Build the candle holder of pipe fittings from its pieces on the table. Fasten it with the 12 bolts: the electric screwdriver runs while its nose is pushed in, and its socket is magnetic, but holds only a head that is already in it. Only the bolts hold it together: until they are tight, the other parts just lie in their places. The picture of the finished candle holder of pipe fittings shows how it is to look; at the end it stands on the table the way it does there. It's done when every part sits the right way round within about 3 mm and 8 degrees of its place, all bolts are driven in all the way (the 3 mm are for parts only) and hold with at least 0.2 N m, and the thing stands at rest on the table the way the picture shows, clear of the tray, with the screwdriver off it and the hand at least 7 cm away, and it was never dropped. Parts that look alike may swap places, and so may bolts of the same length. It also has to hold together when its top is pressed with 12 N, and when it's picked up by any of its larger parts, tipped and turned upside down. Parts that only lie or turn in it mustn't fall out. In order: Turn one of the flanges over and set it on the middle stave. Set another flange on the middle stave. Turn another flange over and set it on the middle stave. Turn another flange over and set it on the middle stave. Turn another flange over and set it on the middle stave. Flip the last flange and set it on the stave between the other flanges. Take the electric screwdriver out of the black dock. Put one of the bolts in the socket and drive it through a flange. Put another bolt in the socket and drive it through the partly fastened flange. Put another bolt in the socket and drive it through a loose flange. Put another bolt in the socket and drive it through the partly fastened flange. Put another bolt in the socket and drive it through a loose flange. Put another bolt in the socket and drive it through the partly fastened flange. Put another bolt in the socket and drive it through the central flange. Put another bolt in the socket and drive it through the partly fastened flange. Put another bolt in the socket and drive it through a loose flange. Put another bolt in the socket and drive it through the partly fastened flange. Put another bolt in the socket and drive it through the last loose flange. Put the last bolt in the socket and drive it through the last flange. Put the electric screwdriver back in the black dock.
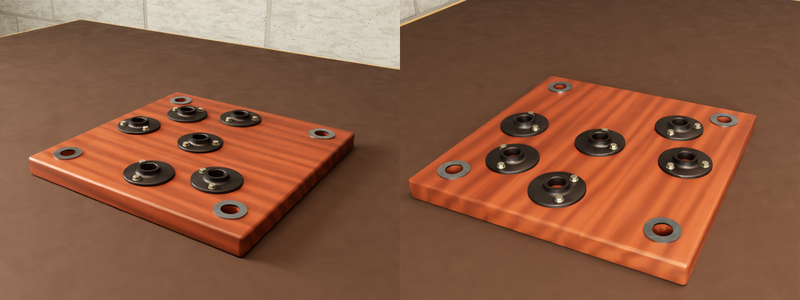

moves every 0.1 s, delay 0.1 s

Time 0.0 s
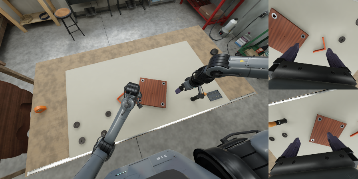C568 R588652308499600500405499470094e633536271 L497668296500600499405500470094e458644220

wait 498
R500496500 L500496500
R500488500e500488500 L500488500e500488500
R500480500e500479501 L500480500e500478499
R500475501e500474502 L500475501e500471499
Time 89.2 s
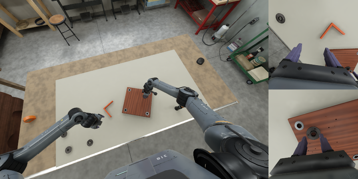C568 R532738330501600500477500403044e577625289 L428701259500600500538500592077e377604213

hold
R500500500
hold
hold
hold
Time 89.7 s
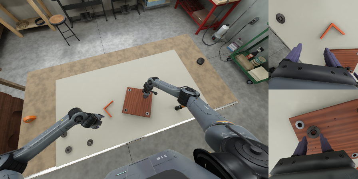C568 R531736330501600500477500403044e578625289 L428701259500600500538500592077e377604213

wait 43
L500500500500500500496
L498502497500501500500
L495505493500502500500
L490510487500505500500
L486516482500507500496
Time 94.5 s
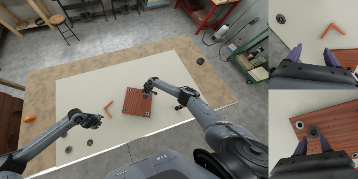C568 R531736330501600500477500403044e578625289 L427702258500600500540500592073e377604211

L481520475500509500500
L477522471500511500496
L475524469500512500500
L476525468501512499496
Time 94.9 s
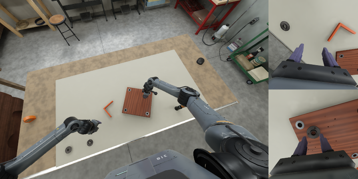C568 R532736330501600500477500403044e578625289 L420709249500600500550500587064e374602202

R500500500 L476525468501512499500
L475526468500512500496
L475526468500511500500
L475526468501511500496
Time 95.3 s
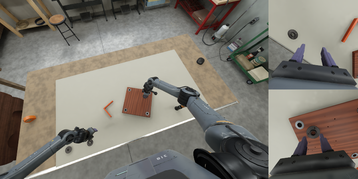C568 R531736329501600500477500403044e578625289 L409720235500600500565500576056e372599192

L475525468501512500500
L475525468500512500500
L477522472500511500500
L481518476500509500500
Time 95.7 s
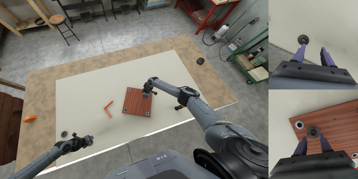C568 R531736329501600500477500403044e578625289 L397733219500600500579500561052e372599186

L486513482500506500500
L492508489500504500503
L496504495
hold
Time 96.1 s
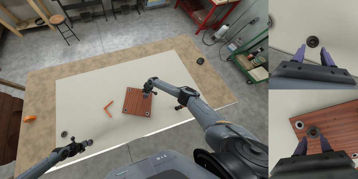C568 R531736329501600500477500403044e578625289 L390739211500600500585500553052e373600185

hold
L501500500500500500496
hold
hold
hold
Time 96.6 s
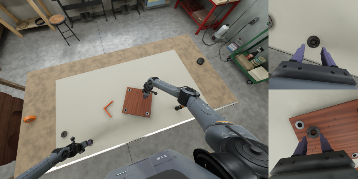C568 R531736329501600500477500403044e578625289 L390740210500600500585500552055e373600184

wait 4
L500500500500500500503
hold
hold
hold
L500500500500500500495
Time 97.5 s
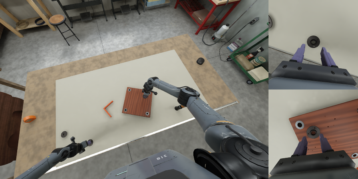C568 R531736329501600500477500403044e578625289 L390740210500600500585500552055e373601185

hold
hold
L500500500500500500506
hold
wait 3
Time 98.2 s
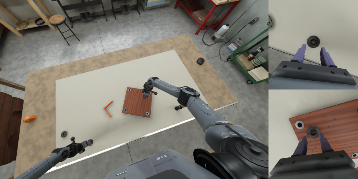C568 R531736329501600500477500403044e578625289 L390740210500600500585500552050e373601185

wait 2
L500501500
L500504501
L500508501
L500514501
L500519500e506514510
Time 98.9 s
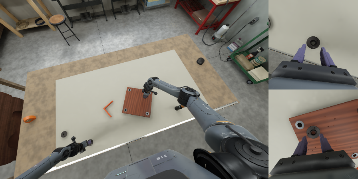C568 R531736329501600500477500403044e578625289 L390742211500600500585500552050e374602185

L501520500
L499518501
L499515500
L500511500
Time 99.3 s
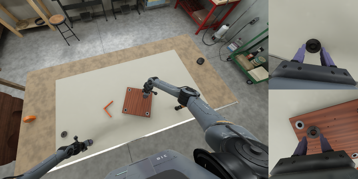C568 R531736330501600500477500403044e578625289 L390750211500600500585500552050e377608189

L501507500
L500504500
hold
hold
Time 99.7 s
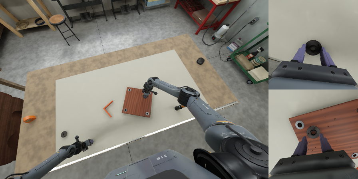C568 R531736329501600500477500403044e578625289 L390754211500600500585500552050e379612190

L500500500500500501496
hold
L500500500
hold
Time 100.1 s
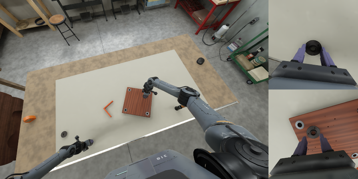C568 R531736329501600500477500403044e578625289 L390754211499600500585501552047e379612190

L500500500500500500496
hold
L500500500500500499496
hold
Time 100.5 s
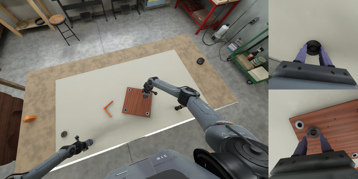C568 R531736329501600500477500403044e578625289 L390754211500600500585500552038e379612190

L499500501500500500496
hold
L500500500500500500496
hold
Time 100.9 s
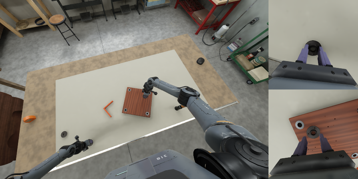C568 R531736329501600500477500403044e578625289 L390754211500600500585500552034e379612190

L500500499500500500496
hold
L500500500500500500496
hold
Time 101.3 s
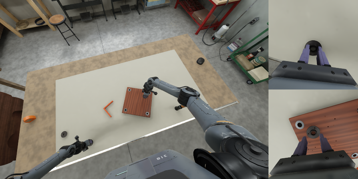C568 R531736329501600500477500403044e578625289 L390754211500600500585500552027e379612190

L500500500500500500496
hold
L500499500
L500497500
L500494500
L500487500
L500480500
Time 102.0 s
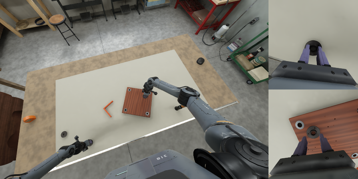C568 R531736329501600500477500403044e578625289 L390752211500600500585500552027e378610190

L500475500
L501475500
L500481501
L500488500500500500500
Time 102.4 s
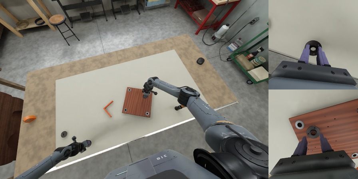C568 R531736329501600500477500403044e578625289 L390742211500600500585500552027e374602186

L500495500
hold
hold
hold
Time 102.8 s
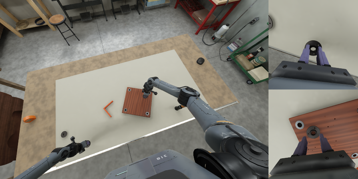C568 R531736329501600500477500403044e578625289 L390739211500600500585500552027e373600185

hold
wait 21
R501498498500498500500 L502500502500499500500
R502495495500495500500 L505500506500496500500
R506489490500489500500 L512500514500492500500
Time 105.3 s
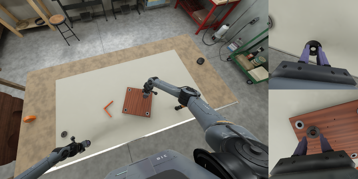C568 R532735329501600500480500402044e579624289 L390739212500600500584500554027e373600185

R509483484500483500500 L519500522500488500500
R512476478500477500500 L526500528500483500500
R513471472499471501500 L531500534500479500500
R514468469499468501500e536480501 L532500537500478500500
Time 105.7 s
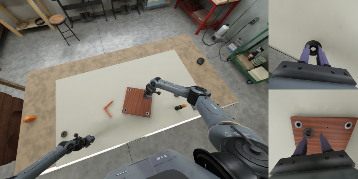C568 R536726321500600500509500400044e590621289 L400739222500600500571500571027e374604189

R514467468500467500500 L533500539499478500500
R514467469500467500500 L532499539499477500500
R514468469499467500500 L531498538500477501500
R513470472499469500500 L532499538500477501500e517519524
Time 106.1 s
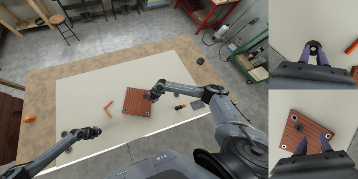C568 R542712307500600500556500417044e606613288 L414739239500600500542500591027e380613197

R511474476500473500500 L532500537500477500500
R509480482500480500500 L532499538500477500500
R506487487499487500500 L532499538500477500500
R503493493499493500500 L533500539500477500500
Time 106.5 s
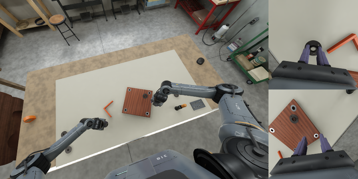C568 R547702297500600501582501443044e615606287 L428739256500600500508500600027e389622208

L532502539500477500500
L532502539500477501500
R500501500500500500500 L531501538500478501500
L530500535500479500500
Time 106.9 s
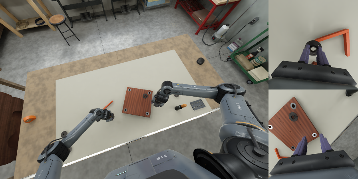C568 R547700296500600500584500446044e616605287 L441740271499600500477500597027e402631219

R500500500 L527500530500481500500
L521499524500486500500
L514499516500491500500
L507499508500495500500
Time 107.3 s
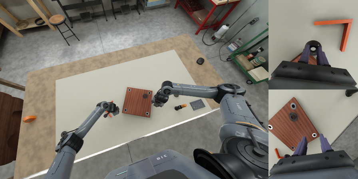C568 R547700296500600500584500446044e616605287 L454740285500600499449501586027e416635228

hold
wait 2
L500500500
hold
B501498500
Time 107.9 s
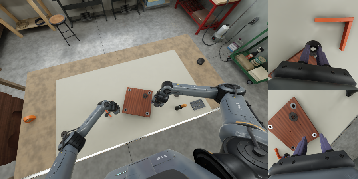C568 R547701296500600500584500446044e616605287 L455740286500600499447501585027e419635230

B506490500
B513478500
B520465500
B525456500
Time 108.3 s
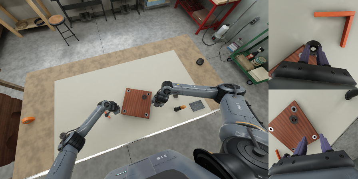C569 R545703290500600500584500446044e614607282 L452742280499600499447501585027e417637224

B528451501
B528451501
B526454500
B522462500
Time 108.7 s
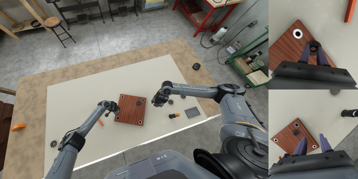C569 R548702293500600500585500447044e616606284 L455741283500600499447500585027e419636226

B516472500
B509484500
hold
hold
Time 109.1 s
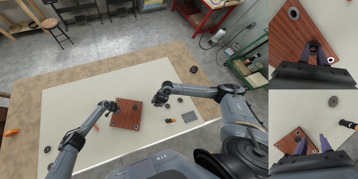C569 R549702294500600500585500447044e617607285 L457742284500600499446501584027e420637227

hold
hold
hold
hold
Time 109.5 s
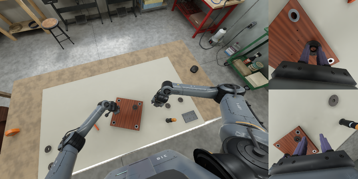C569 R549703294500600500585500447044e617607285 L456742283500600499446501584027e420637227

hold
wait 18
L500500500
L500503500
L501506500
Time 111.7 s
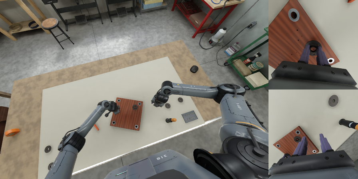C569 R549703294500600500585500447044e617607285 L456742283500600499446501584027e420637227

L501508500
L500510501
L500510501
L501508501
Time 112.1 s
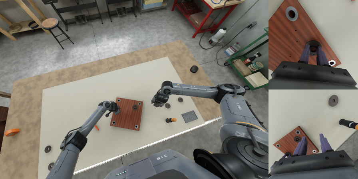C569 R549703294500600500585500447044e617607285 L456746284500600499446501584027e422637228

L500506500
L499505499
L500503499
L501503500
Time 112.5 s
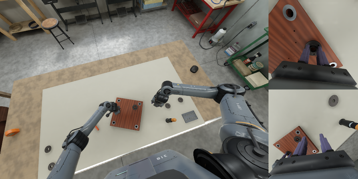C569 R549703294500600500585500447044e617607285 L456749283500600499447501584027e424638228

hold
L501500499
hold
L500500498
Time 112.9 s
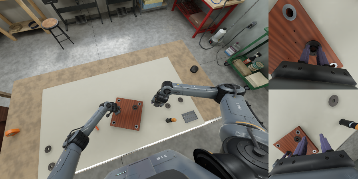C569 R549703294500600500585500447044e617607285 L456749283499600499446500584027e425638228

L499500499
L499501500
L499500501
L500500501
